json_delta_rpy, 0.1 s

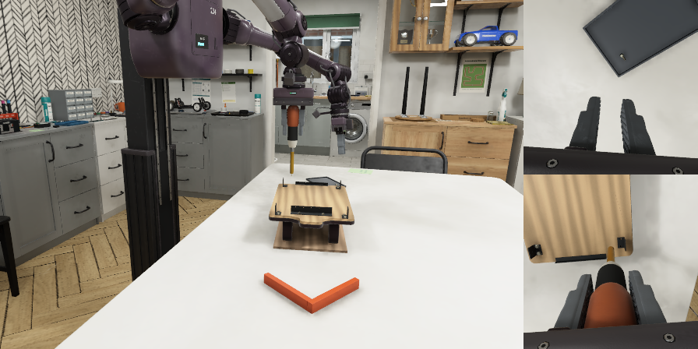R 430 -24 250, 1 -1 -100, -96 -28 0, 35. L 502 331 136, 14 -14 -98, -5 99 -14, 20. Base. Camera 778 -1045 395, -39 89 -25, 92 40 1

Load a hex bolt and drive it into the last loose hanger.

{"right": {"grip": 0.00}, "left": {"position": {"x": 0.3, "y": 1.9, "z": -7.1}, "rotation": {"roll": 0.8, "pitch": 1.4, "yaw": 3.7}}}
